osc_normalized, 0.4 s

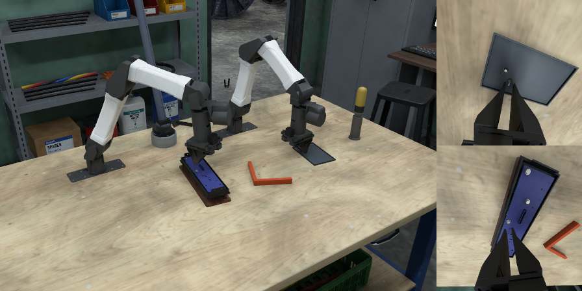R 327 -42 92, 7 7 -99, -36 93 4, 11. L 363 414 15, 0 1 -100, 100 1 0, 15. Camera 1456 -687 853, -74 48 -48, 54 84 0

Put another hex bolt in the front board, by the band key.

[0.000, 0.000, 0.000, 0.000, 0.000, 0.000, 0.65, 0.000, 0.000, 0.000, 0.005, 0.001, 0.001, 1.00]
